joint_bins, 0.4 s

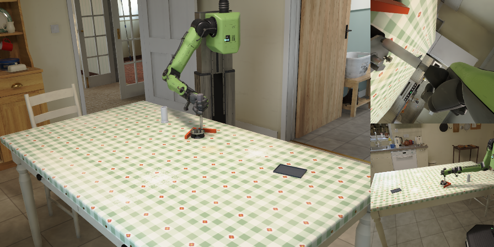R joints -8 37 94 -2 -53, 562 -408 154, 81 -58 -8, 58 81 -6, 0, tips 35 63 103, 20 36 69, 6 36 69, -9 32 64. Torso joints 728. Base. Camera 2227 -1072 686, -89 32 -32, 35 93 -5

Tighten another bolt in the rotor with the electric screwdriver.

116 134 136 135 132 0 128 128 128 128 128 128 128 128 128 128 128 128 128 128 128 128
